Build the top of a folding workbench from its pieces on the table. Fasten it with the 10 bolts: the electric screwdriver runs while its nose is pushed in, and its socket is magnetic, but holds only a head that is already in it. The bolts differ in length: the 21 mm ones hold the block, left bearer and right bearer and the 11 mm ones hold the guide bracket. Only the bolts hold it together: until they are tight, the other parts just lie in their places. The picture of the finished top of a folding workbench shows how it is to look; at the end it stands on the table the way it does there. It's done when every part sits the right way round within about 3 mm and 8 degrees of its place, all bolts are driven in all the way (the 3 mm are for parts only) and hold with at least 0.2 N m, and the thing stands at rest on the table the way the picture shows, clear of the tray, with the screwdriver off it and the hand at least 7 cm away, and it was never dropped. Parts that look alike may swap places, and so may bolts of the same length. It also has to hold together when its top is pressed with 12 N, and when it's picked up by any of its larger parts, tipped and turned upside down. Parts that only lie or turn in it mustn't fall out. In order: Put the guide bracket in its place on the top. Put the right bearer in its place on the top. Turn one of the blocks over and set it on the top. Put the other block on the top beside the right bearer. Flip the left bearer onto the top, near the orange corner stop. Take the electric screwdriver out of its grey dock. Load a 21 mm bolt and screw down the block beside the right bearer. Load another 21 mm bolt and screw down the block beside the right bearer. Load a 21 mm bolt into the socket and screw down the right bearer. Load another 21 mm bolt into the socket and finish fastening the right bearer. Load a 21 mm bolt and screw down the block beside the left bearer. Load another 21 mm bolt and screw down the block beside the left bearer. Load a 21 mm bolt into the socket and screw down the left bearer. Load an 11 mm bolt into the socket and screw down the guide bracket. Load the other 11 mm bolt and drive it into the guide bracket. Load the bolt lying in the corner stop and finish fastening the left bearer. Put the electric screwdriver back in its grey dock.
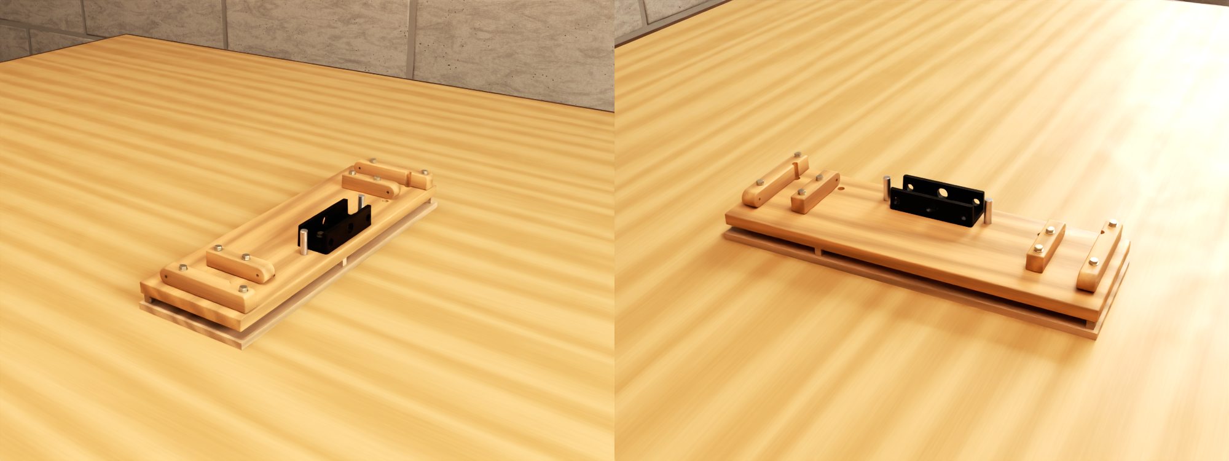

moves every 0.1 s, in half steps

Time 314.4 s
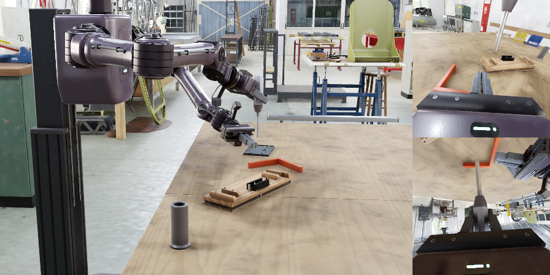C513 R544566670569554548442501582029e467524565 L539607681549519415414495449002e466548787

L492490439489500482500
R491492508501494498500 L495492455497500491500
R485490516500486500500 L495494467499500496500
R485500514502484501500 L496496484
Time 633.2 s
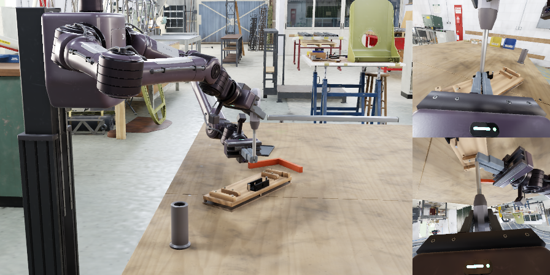C513 R538572635562554557433500574029e452530533 L535605632527510404404500473002e484544743

R501500498498530499500e519500512 L498496499498470499500e495512503
R501498498500532500500 L497496501498468499500
R501498498501530498500 L499496502500472500500
R501498498501520498500 L499496502500482500500
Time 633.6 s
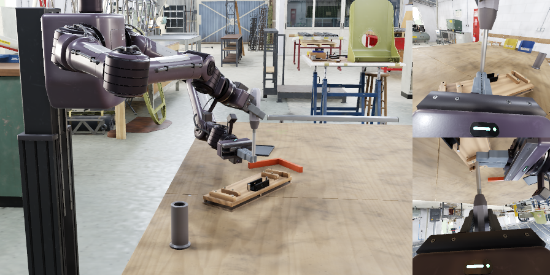C513 R539572634573554541451500587029e456530535 L535605632548510413412500452001e482547744

R498498499
hold
hold
hold
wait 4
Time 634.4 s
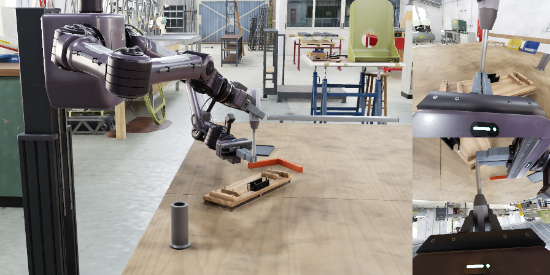C513 R539572634575554539453500589029e457530536 L535605632550510414414500449002e482548744

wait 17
L498498499500500500514
L498498499500500500511
hold
hold
hold
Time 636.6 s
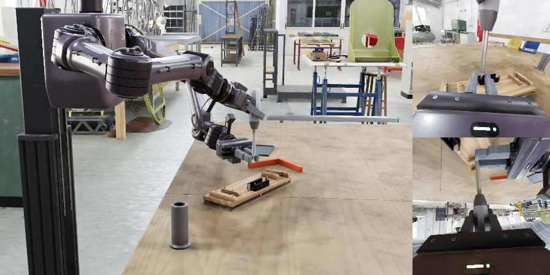C513 R539572634574554539453500589029e457530536 L535605631550510414414500449013e482547744

hold
L496500505
L489498515
R500496500 L482492530
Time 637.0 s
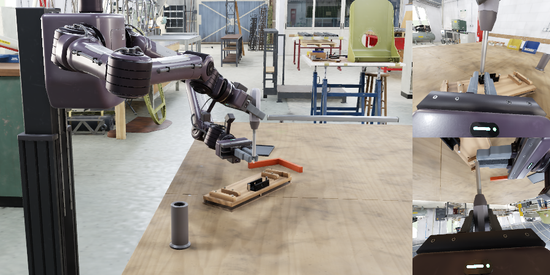C513 R539572634574554539453500589029e457531536 L534605633550510414414500449013e481547746

R508496494 L481484547
R521494492500496500500 L484474558
R539496502500490500500 L492458567e461470557
R556500515500482500500 L499446571
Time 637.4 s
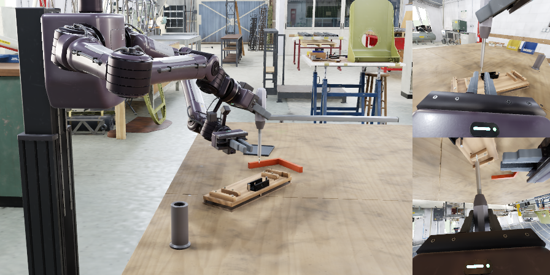C513 R543572633573554541451500587029e458530536 L531600643550510414414500449013e475541757

R568506529500474500500 L501442571
R572508537500472500500e545500543 L502440570
R561512532501476498500 L502448561
R545514522501480498500 L502458549
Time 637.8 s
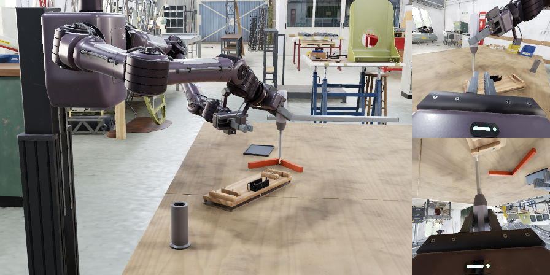C513 R560575640563554555434500575029e466531544 L533586661551510414414500449013e464531769

R528520511500488500500 L500468535
R513518504501496498500 L501474523
R504516499 L499486510
R499510497
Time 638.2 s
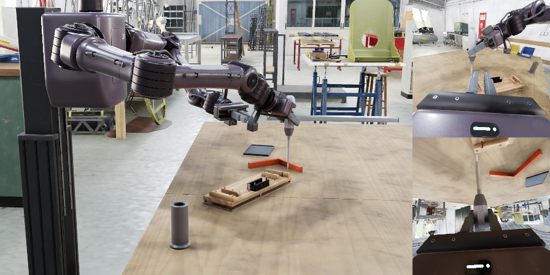C513 R565579642561554559430500572029e469533548 L533581666550510414414500449013e459528773

R496504499 L498500499
hold
hold
hold
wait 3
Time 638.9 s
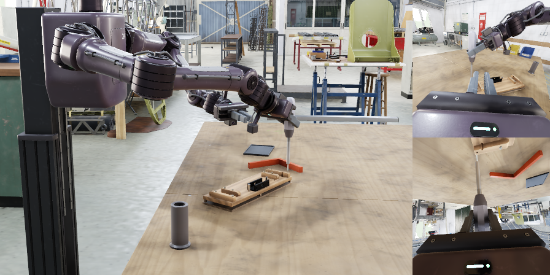C513 R565580642560554559430500572029e469533548 L533581667550510414414500449013e459528773

hold
hold
hold
hold
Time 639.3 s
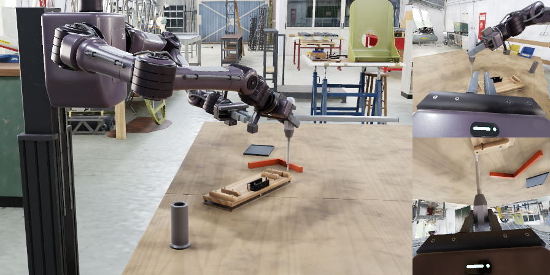C513 R565580642560554559430500572029e469533548 L533581667550510414414500449013e459528773

hold
hold
hold
hold
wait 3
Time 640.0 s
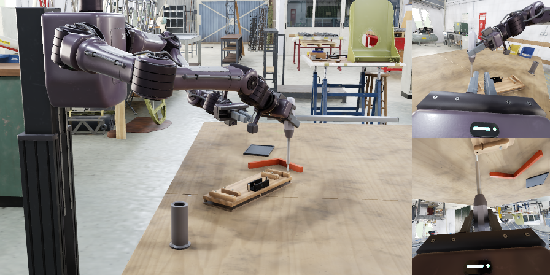C513 R565580642560554559430500572029e469533548 L533581667550510414414500449013e459528773

R498500499
R496502499
R496502501
R496500499
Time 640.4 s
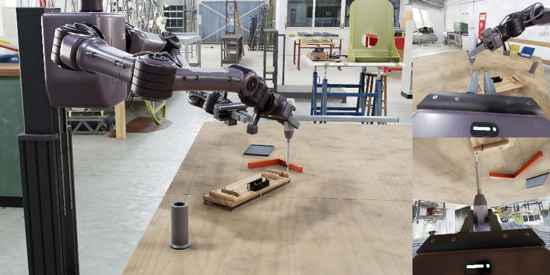C513 R564581642560554559430500572029e469534548 L533581667550510414414500449013e459528773

R496500499
R496500499
hold
R498498499
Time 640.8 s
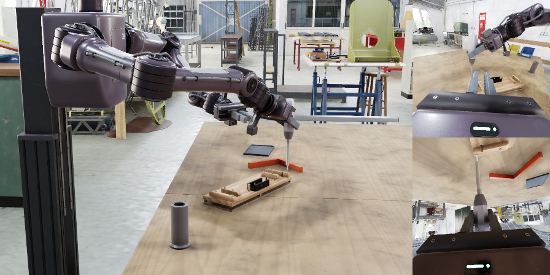C513 R564581642560554559430500572029e469534548 L533581667550510414414500449013e459528773

R498500499
hold
hold
R497500497
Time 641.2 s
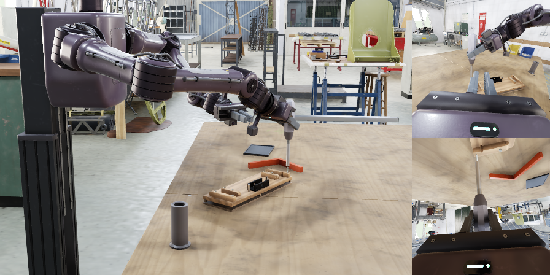C513 R564582642560554559430500572029e469534548 L533581667550510414414500449013e459528773

hold
R496500499
hold
hold
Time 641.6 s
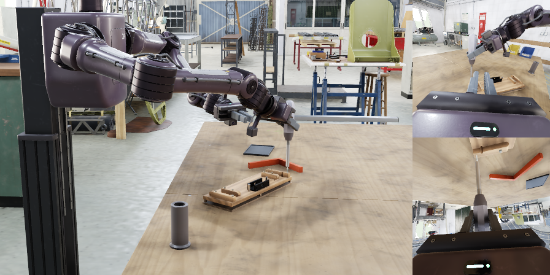C513 R564583642561554559430500572029e469535548 L533581667550510414414500449013e459528773

hold
R498498499
R498506499
R496512499
R497514497
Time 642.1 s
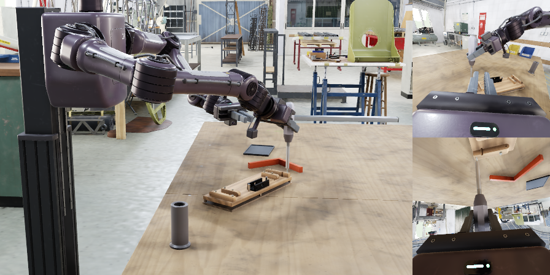C513 R564584643560554559430500572029e469535549 L533581667550510414414500449013e459528773

R497512497
R495508496e503498503
R493512496499500502500
hold
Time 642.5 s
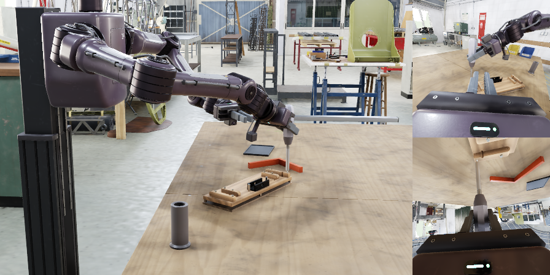C513 R564586642561553559430501572029e469536548 L533581667550510414414500449013e459528773

hold
hold
R495510496
hold
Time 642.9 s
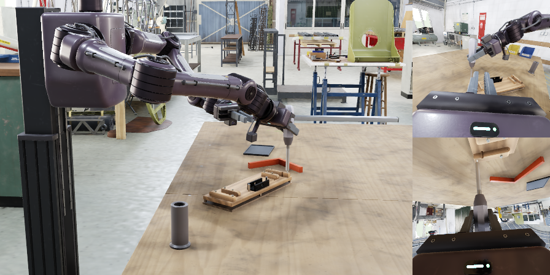C513 R564586642561553559430501572029e469536548 L533581667550510414414500449013e459528773

R495512496
hold
hold
hold
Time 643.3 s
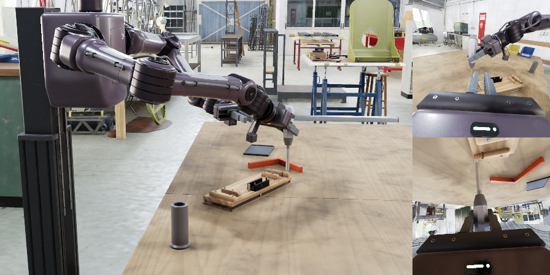C513 R564586642561553559430500572029e469536548 L533581667550510414414500449013e459528773

hold
hold
hold
hold
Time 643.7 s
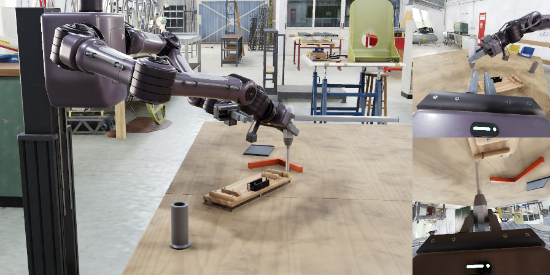C513 R564586642561553559430500572029e469536548 L533581667550510414414500449013e459528773

R495510496
hold
hold
R495510496
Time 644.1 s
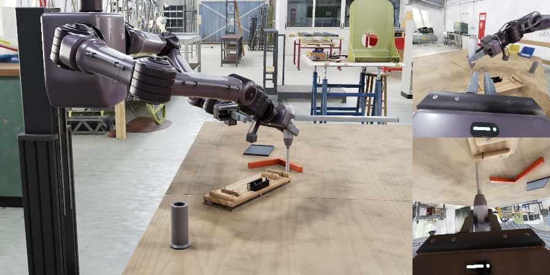C513 R564586642561553559430500572029e469536548 L533581667550510414414500449013e459528773

hold
R495512496
hold
R494510498
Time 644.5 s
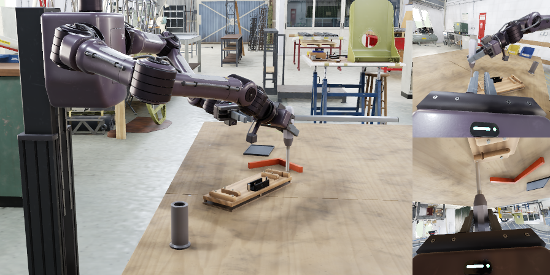C513 R564587642561553559430500572029e469536549 L533581667550510414414500449013e459528773

hold
hold
hold
R494510498
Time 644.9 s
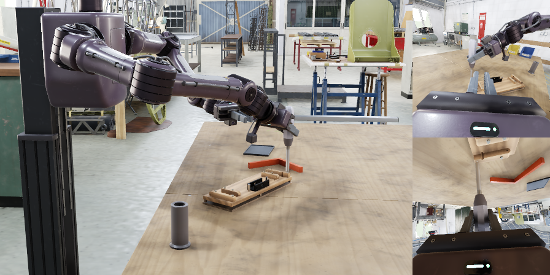C513 R564587642561553559430501572029e469536549 L533581667550510414414500449013e459528773

hold
hold
hold
R494510498
